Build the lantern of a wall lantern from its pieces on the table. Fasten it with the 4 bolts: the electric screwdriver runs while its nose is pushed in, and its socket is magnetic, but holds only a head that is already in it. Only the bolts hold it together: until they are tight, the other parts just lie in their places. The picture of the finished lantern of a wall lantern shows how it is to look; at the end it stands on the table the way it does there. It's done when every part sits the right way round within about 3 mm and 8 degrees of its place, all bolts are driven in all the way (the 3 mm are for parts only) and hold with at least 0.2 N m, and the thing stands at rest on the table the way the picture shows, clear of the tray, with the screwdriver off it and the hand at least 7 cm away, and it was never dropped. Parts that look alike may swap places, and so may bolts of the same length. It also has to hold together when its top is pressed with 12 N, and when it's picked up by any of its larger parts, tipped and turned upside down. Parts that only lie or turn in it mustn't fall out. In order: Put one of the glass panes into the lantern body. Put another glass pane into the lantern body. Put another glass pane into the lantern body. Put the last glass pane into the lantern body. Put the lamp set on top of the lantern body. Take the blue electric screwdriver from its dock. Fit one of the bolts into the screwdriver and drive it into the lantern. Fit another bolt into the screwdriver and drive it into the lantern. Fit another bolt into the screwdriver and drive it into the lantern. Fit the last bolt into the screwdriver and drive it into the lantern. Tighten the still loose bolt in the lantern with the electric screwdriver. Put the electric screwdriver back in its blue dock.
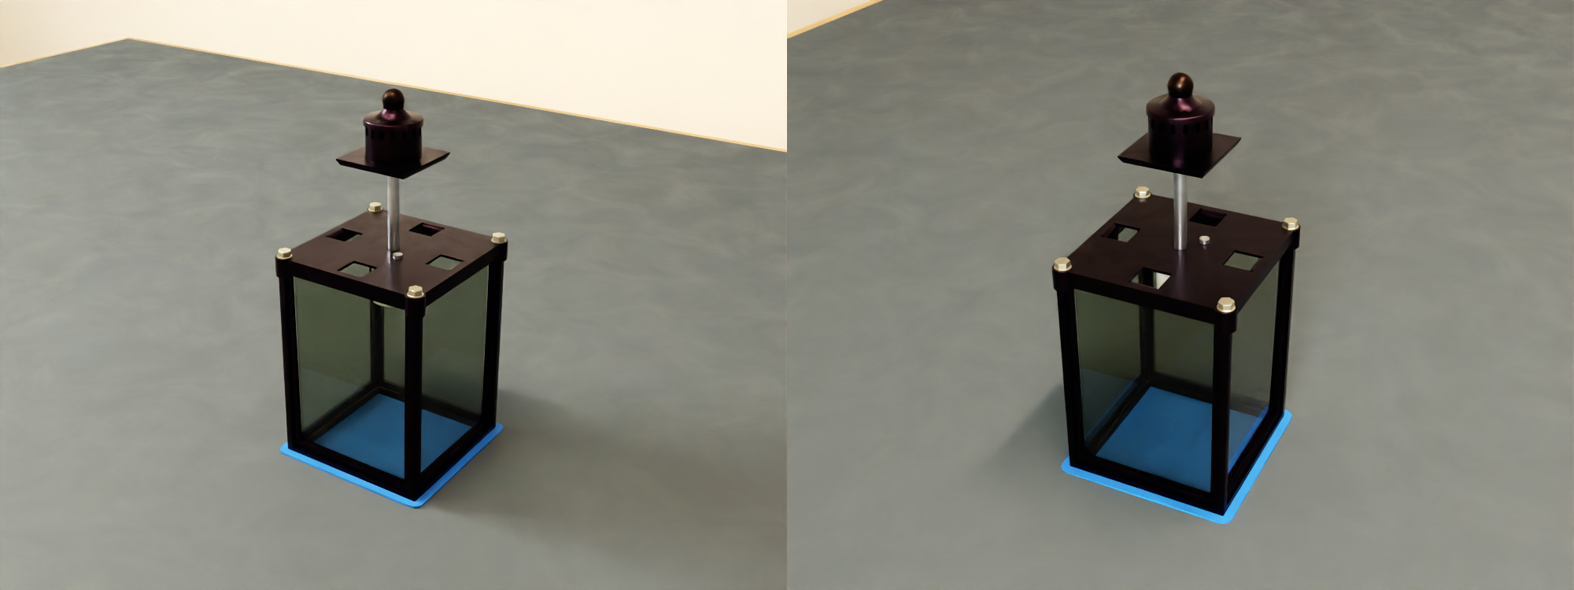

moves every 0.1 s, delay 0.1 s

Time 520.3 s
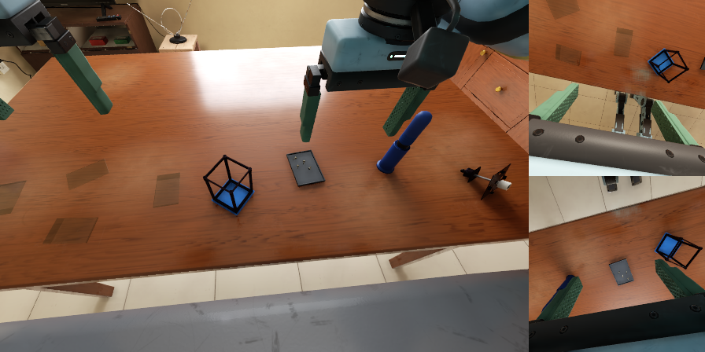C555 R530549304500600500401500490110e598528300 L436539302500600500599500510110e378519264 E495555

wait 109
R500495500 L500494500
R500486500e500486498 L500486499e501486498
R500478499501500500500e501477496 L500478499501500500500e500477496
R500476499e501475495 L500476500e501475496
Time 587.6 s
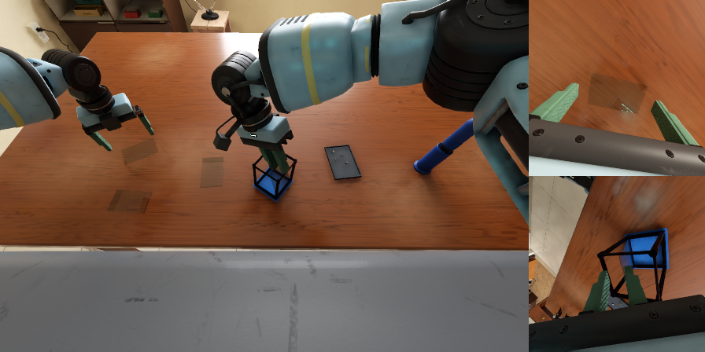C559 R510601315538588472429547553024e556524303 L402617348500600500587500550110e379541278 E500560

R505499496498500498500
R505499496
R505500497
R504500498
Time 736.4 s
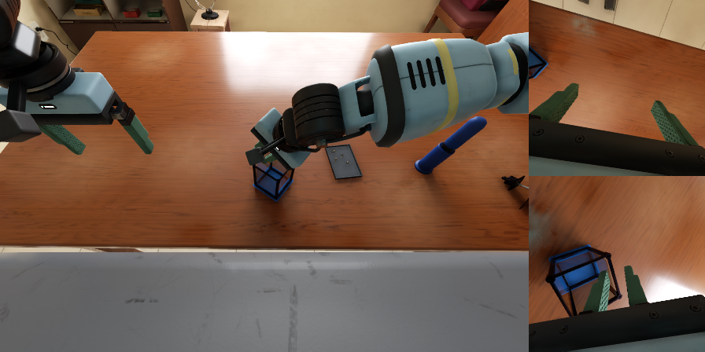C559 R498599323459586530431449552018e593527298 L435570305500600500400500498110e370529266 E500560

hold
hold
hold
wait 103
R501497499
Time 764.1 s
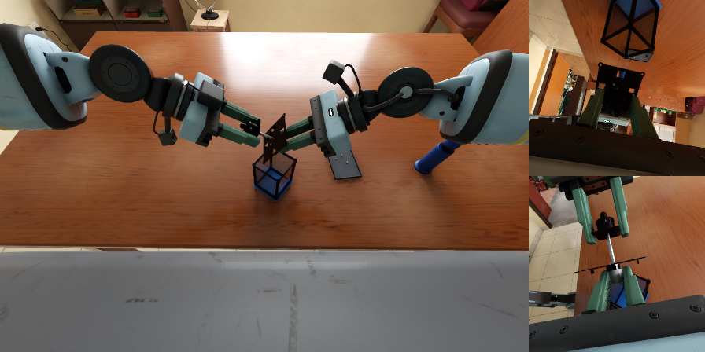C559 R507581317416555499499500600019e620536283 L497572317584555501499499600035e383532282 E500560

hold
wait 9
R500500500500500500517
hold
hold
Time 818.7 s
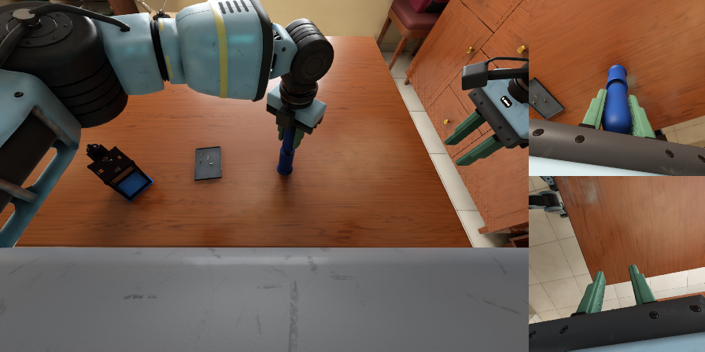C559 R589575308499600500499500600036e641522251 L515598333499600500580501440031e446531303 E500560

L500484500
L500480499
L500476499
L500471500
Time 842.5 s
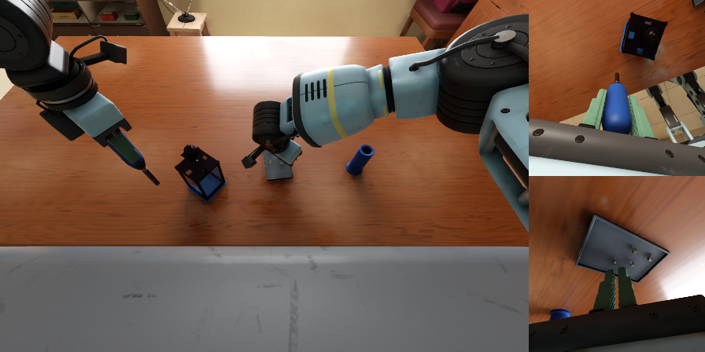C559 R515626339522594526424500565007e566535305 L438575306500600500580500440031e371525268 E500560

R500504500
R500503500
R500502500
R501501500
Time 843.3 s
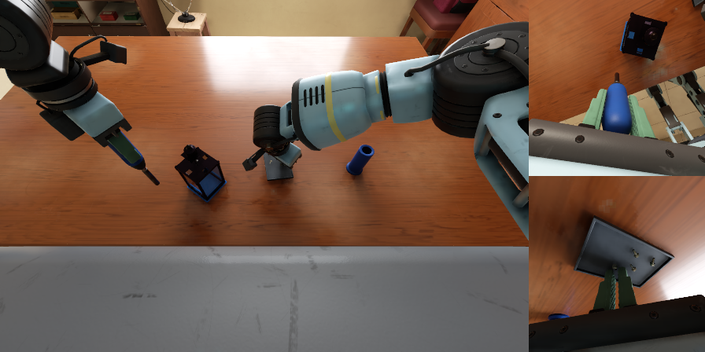C559 R515629339522594526424500565007e566537305 L438575306500600500580500440031e371525268 E500560

R500502500
R500500500
hold
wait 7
R500500500500500500493
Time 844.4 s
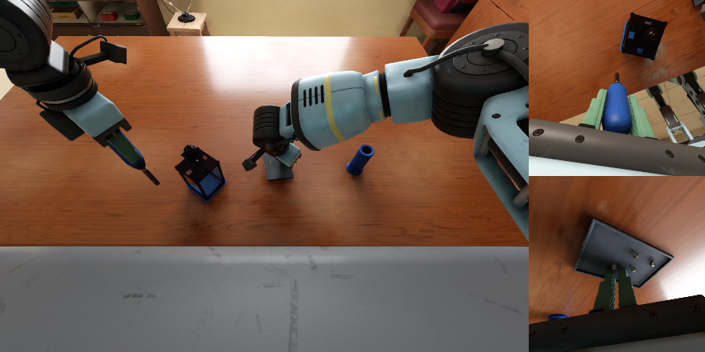C559 R515629339522594526424500565007e566537305 L438575306500600500580500440031e371525268 E500560

hold
R500501499
hold
hold
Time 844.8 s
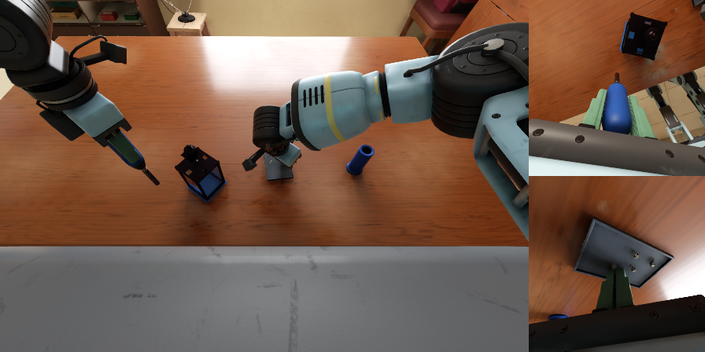C559 R515629339522594526424500565002e566537305 L438575306500600500580500440031e371525268 E500560

R500501500
hold
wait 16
R500497500 L501495500500499499500
R500489500500500501500 L502487500500498498500
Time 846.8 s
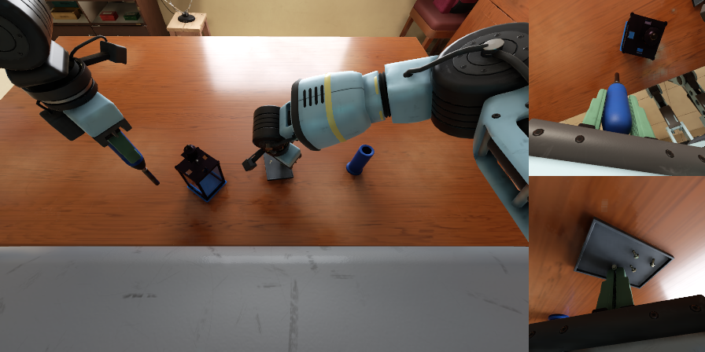C559 R515629339522594526424500565002e566537305 L438575306500600500580500440031e371525268 E500560

R498482496499504506500 L504475501500496497500
R495481489498512515500 L506463501500493496500
R493485483495519524500 L509454502500492495500
R492491480493523529500 L511449502499491494500e507479502
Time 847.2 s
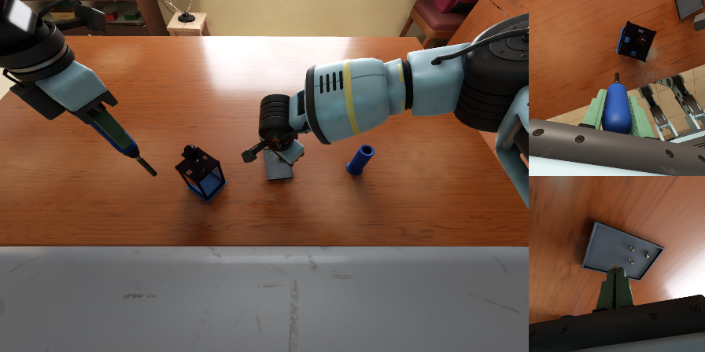C559 R514622336511597522433491574002e572533304 L440563307505600500585496447031e371522268 E500560

R491496479490525530500e545513490 L514449503499490494500
R490498478487525529500 L517452504499490493500
R490496480485524527500 L522461506499491493500
R492499480484522525500 L526479508498492495500
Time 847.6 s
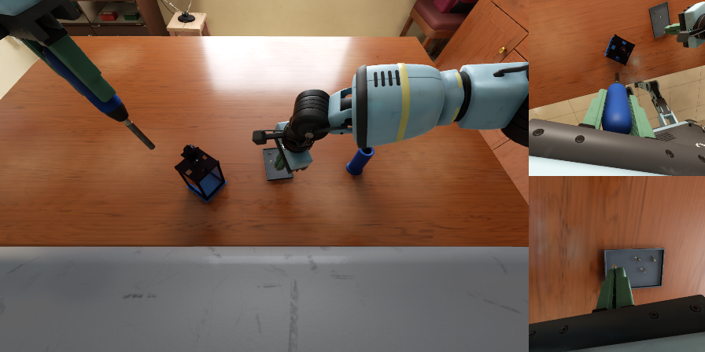C559 R510619328478597511466482592002e591538300 L445543308514599501590488458031e375513269 E500560

R494496485486518521500 L532493510499493495500
R497497489489512515500 L536506510499492495500
R498498494493507508500 L536519509498491494500
R498499497497503503500 L535530510498491493500
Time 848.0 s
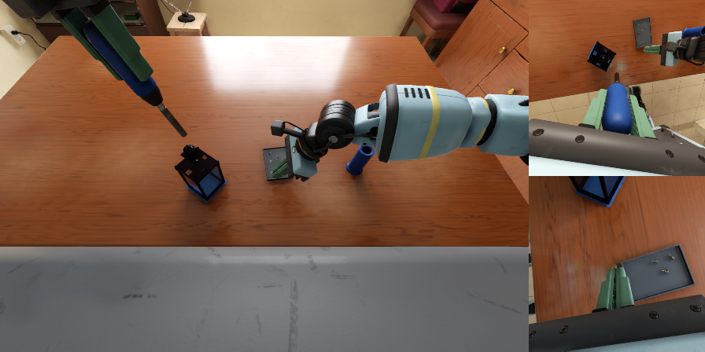C559 R508618321450587500497498600002e603546294 L460540313522598500593479471031e382510276 E500560

R499500499 L533538509498491493500
L531542509497491493500e510516513
Re499499500 L529543508497491493500
L528543507497491494500e510521513
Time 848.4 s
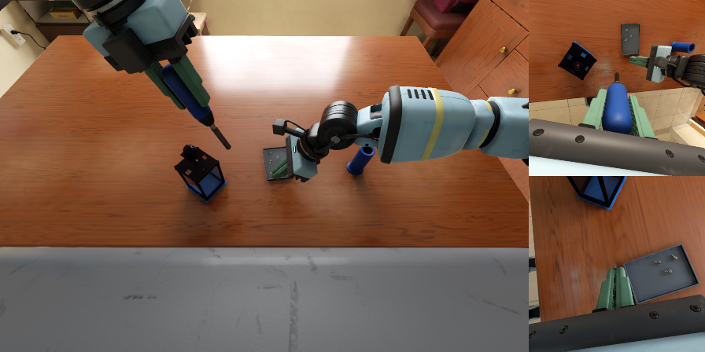C559 R507617320449586499499500600002e604546294 L474556316532595500594469485031e388515283 E500560

Re499496500 L527540506498492494500
L524542506497492494500
L520529506498494494500
L513527503497496497500
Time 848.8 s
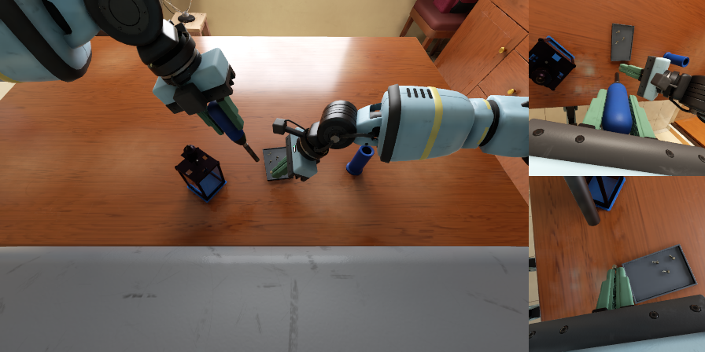C559 R507618321449586500498499600002e604546294 L486574320540592501592460498031e392524289 E500560

L507513503499497498500
L503505501
hold
hold
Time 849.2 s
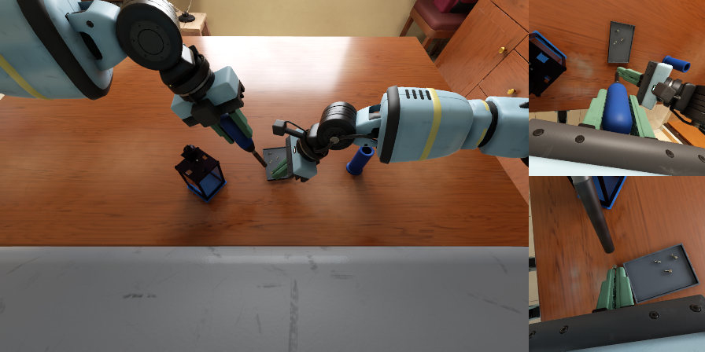C559 R507618320449586500498500600002e604547294 L489580321542591500591458502031e394528290 E500560

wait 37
L500501500
L503505499
L505509498
L506512498
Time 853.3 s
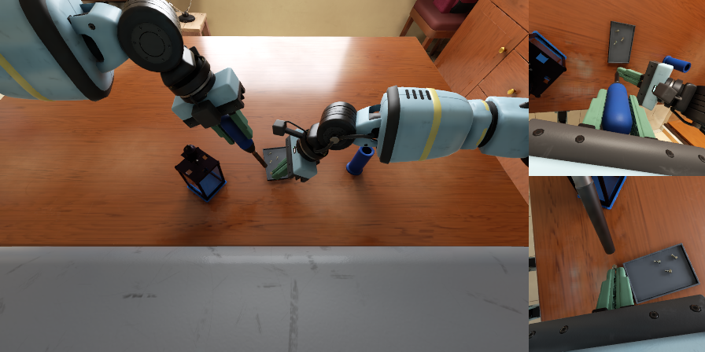C559 R507618320449586500498500600002e604547294 L489581321542591500591458502031e395529291 E500560

L505512499
L504509500
L503505500
L502503500
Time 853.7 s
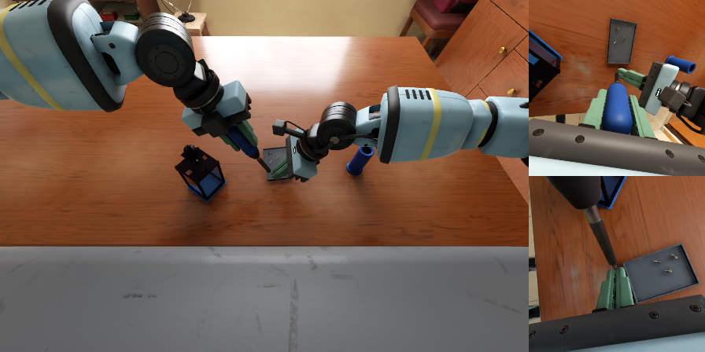C559 R507618320449586500498500600002e604547294 L491586320542591500591458502031e396531292 E500560

L502502500
L501502500
L501501501
L500501500
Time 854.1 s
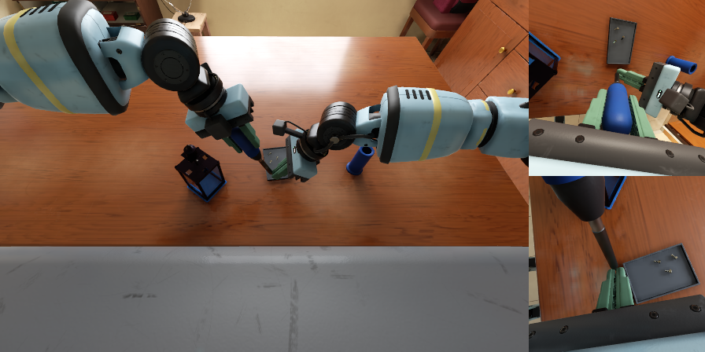C559 R507618320449586500498500600002e604547294 L492587320542591500591458502031e397532292 E500560

L500501499
L500501500
R500499500
L501501500
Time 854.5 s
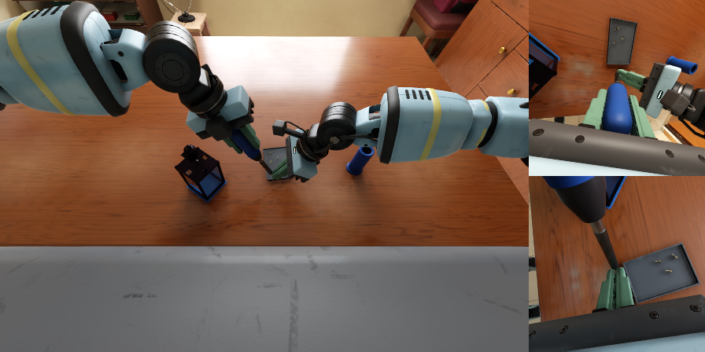C559 R507618320449586500498500600002e604547294 L492588320542591500591458502031e397533292 E500560

hold
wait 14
L500500500
L500499500
L500498500
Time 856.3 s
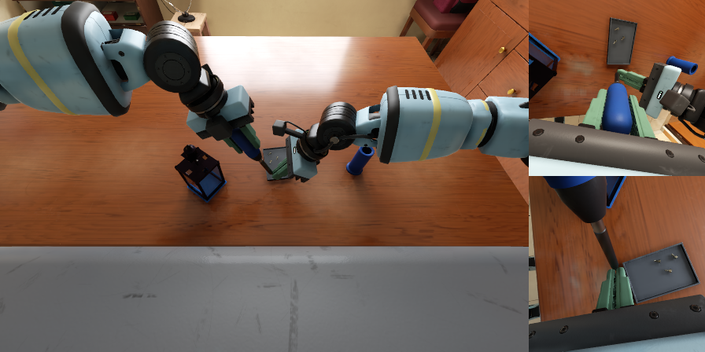C559 R507618320450586500498500600002e604547294 L492588320542591500591458502031e397533292 E500560

L500498500
L500498499
hold
L500500500
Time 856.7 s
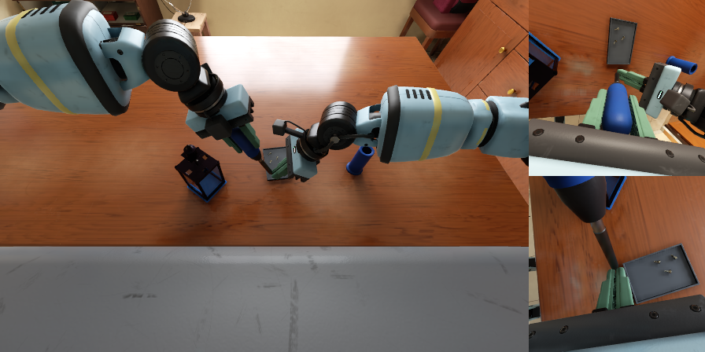C559 R507618320449586500498499600002e604547294 L492587320542591500591458502031e397532292 E500560

L501501501
hold
L501501500
hold
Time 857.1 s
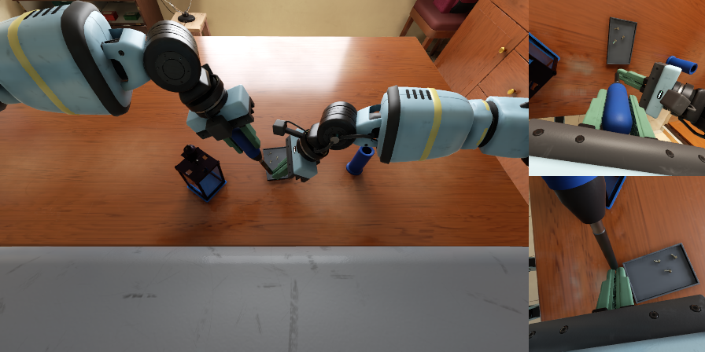C559 R507618320449586500499500600002e604547294 L492588320542591500591458502031e397533292 E500560

hold
hold
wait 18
L500501500497491499500
L500501500492481499500
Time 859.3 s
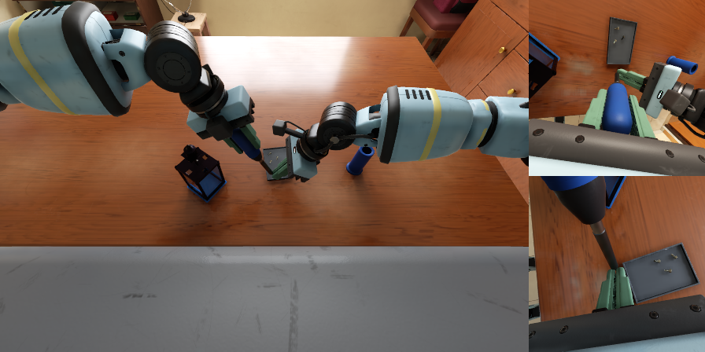C559 R507618320449586500498500600002e604547294 L492588320542591500591458504031e398533293 E500560

L500501500489476500500
L501500500488475500500e501496501
L501500500489475500500
L500500500489476499500
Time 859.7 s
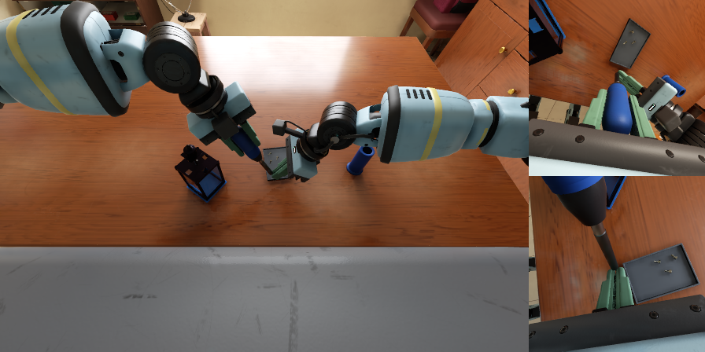C559 R507618320449586499498500600001e604546294 L493587320542591500582462542031e397531292 E500560

L500499500493485499500
L500500500498496500500
L501500500501501500500
hold
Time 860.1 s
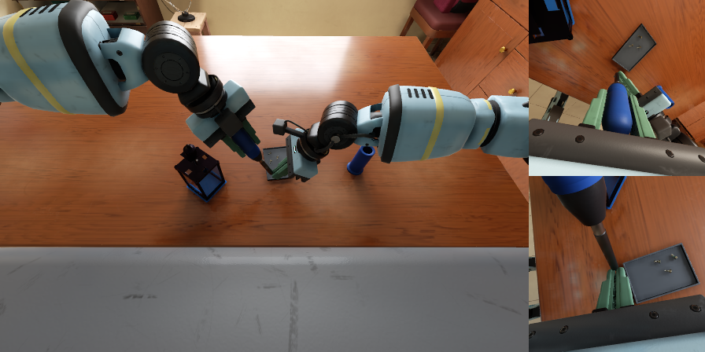C559 R507617320449586500498500600002e604546294 L493587320543591500574465558031e397531292 E500560

L500500500
hold
hold
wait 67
R500500500500500500515
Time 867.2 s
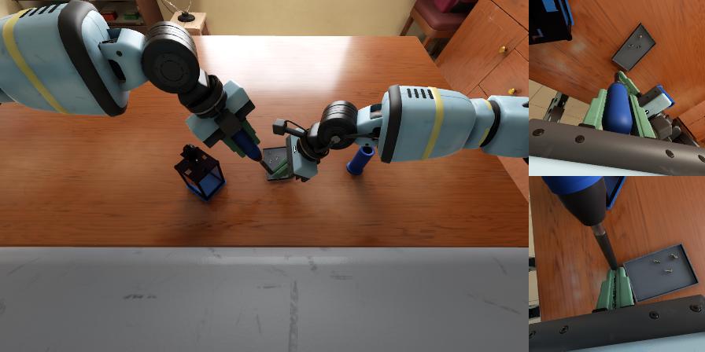C559 R507617320449586500498500600002e604546294 L493587320543590500574465557031e397531292 E500560

R500500500500500500508
hold
hold
hold
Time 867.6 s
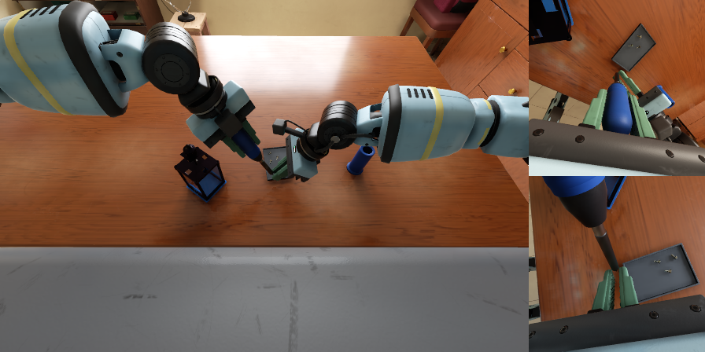C559 R507617320449586500498500600009e604546294 L493588320543590501574465557031e397531292 E500560

L497493500
L493485499500501501500
L485476496501503504500
L478470492502507507500e491477492
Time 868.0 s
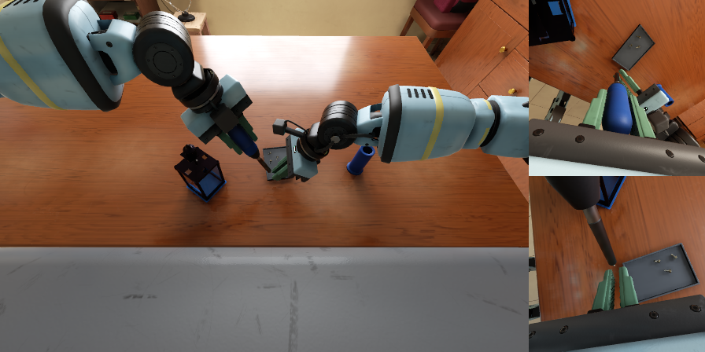C559 R507617320449586500498500600009e604546294 L490583319542591500575466556031e396530291 E500560

L471464490503510510500
R499500500500499501500 L467462488503512513500
R493497502498496503500 L466466485502513513500
R487492504497493505500 L468473482501512512500
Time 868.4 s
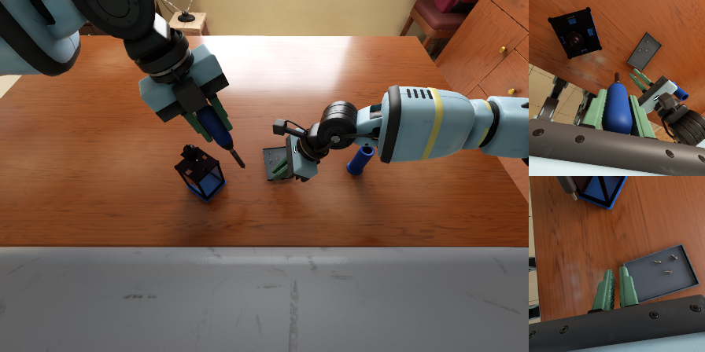C559 R507617320448586499497500600009e604547294 L478569315526596499587477543031e392520287 E500560

R477487507495488508500 L473484480501510510500
R468482509493483512500 L478493479501508508500e490489489
R462477511492481516500 L476498481501506507500
R460475512493480519500 L473499484501506506500
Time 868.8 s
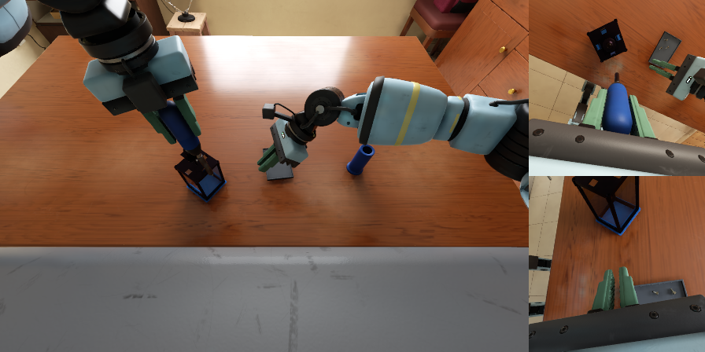C559 R496611324439577480477507597009e597552296 L467563306513599498595489530031e388514283 E500560

R459475512494481520500 L469499493501506506500
R459475512494483521500 L468498503501505505500
R461478508495486520500 L472500511500504504500
R463484503497489517500 L478502517500503504500
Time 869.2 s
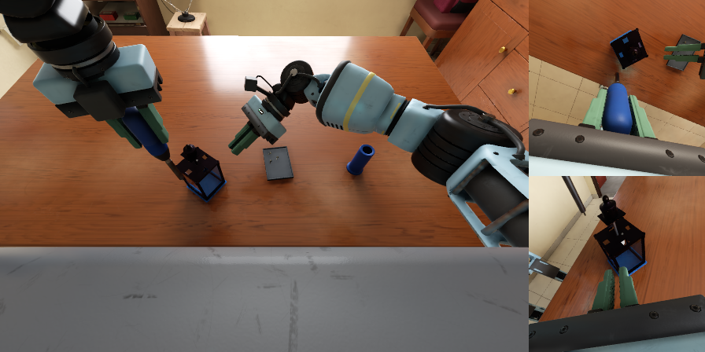C559 R478600329428553455449505586009e576561300 L454563304505600499597496522031e381514276 E500560

R468493497498494511500 L484504523501502503500
R474500492499497506500 L489507526501502502500e503501504
R481504491e486502497 L493509523
R486505492 L497508518e505502505
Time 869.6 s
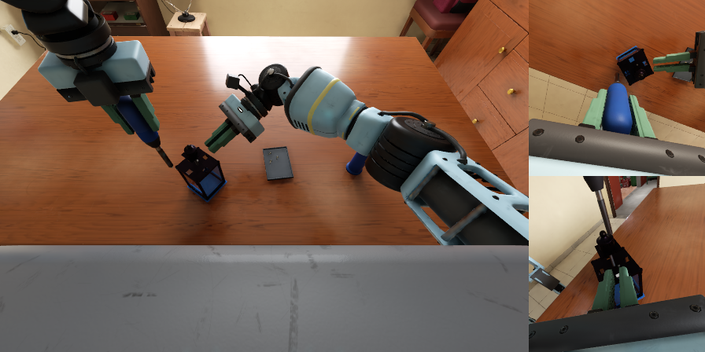C559 R465599327426540447441499581009e557565299 L447567315501600499598499518031e380518277 E500560

R493508494 L499507509500500501500
L501498504
R500500500
hold
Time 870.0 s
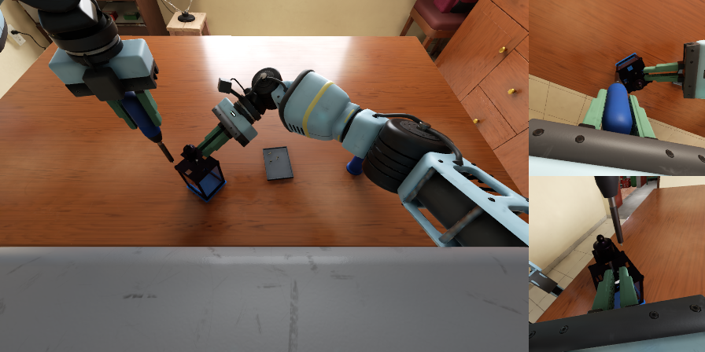C559 R462599325426541447442499581009e556565299 L447568318500600499598500518031e381517278 E500560

hold
hold
hold
hold
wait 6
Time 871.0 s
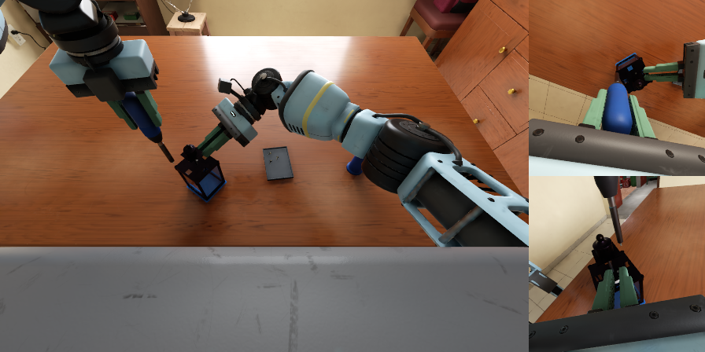C559 R462599325426541447442499581009e556565299 L447568318500600499598500518031e381517278 E500560

hold
hold
hold
hold
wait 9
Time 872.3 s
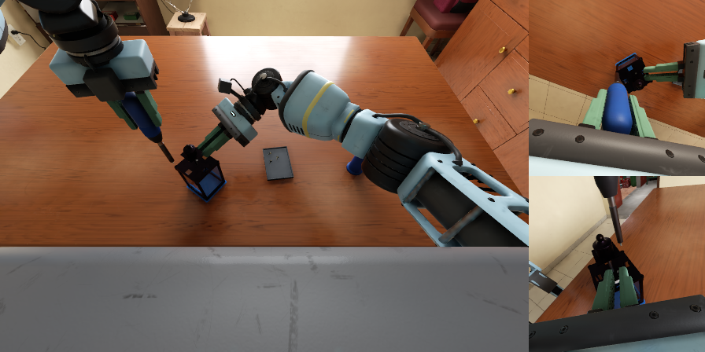C559 R462599325426541447442499581009e556565299 L447568318500600499598500518031e381517278 E500560

hold
hold
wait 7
L500501500
L500502500
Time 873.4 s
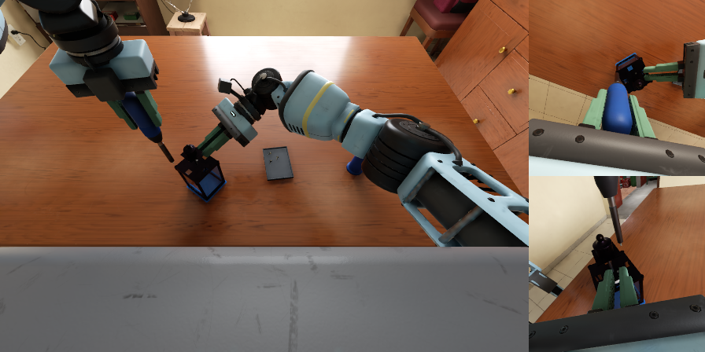C559 R462599325426541447442499581009e556565299 L447568318500600499598500518031e381517278 E500560

L500504500
L500504499
L500504499
L500503500
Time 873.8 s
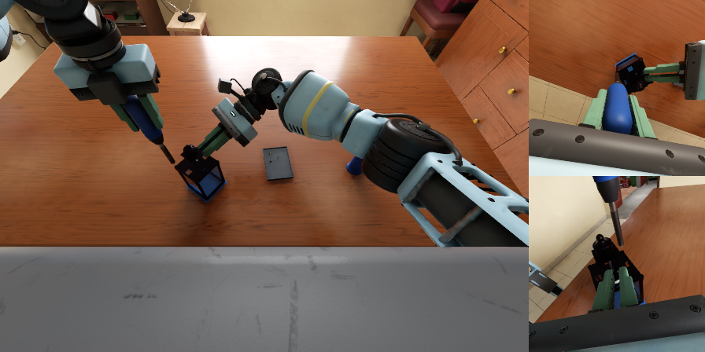C559 R462599325426541447442499581009e556565299 L447569318500600499598500518031e381518278 E500560

L500502500
L500502500
hold
L500501500
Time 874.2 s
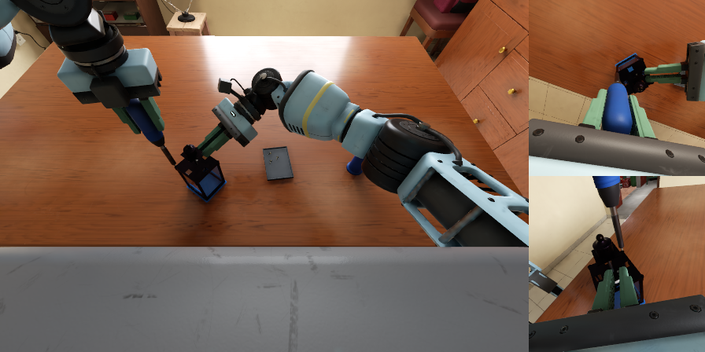C559 R462599325426541447442499581009e556565299 L447571318500600499598500518031e381518278 E500560

L500501500
L500501500
L500501500
L500501500
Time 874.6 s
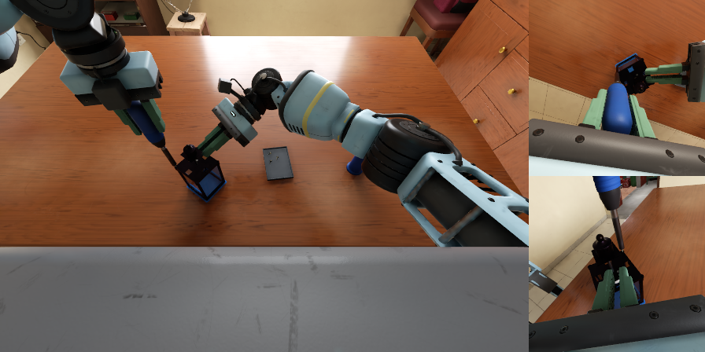C559 R462599325426541447442499581009e556565299 L447572318500600499598500518031e381519278 E500560

L500499500
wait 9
L501499499
L501498499
hold
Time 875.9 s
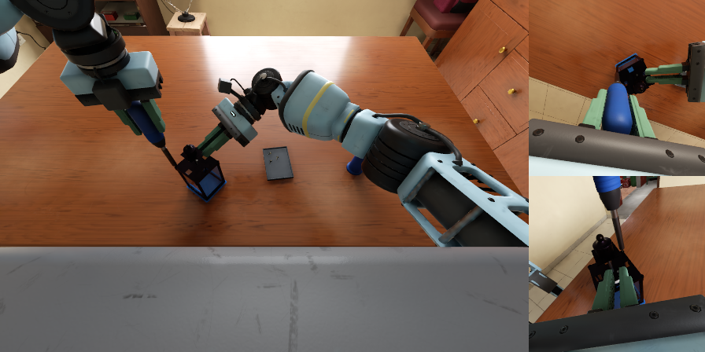C559 R462599325426541447442499581009e556565299 L447572318500600499598500518031e381519278 E500560

L501499500
L501500500
L500501500
L500502500
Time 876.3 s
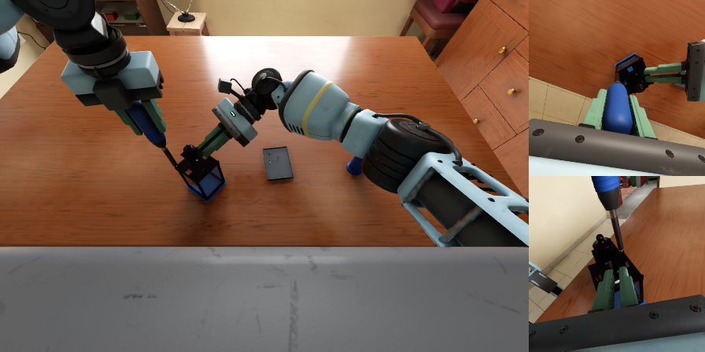C559 R462599325426541447442499581009e556565299 L447572318500600499598500518031e381519278 E500560

hold
L500501500
L500501500
L500502500
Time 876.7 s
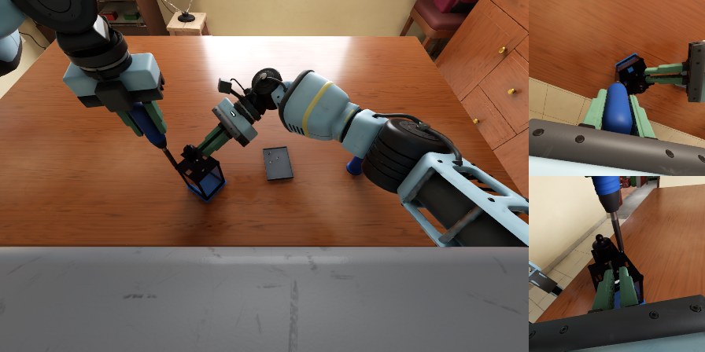C559 R462599325426541447442499581009e556565299 L447572318500600499598500518031e381519278 E500560

hold
L500499500
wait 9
L500500499
hold
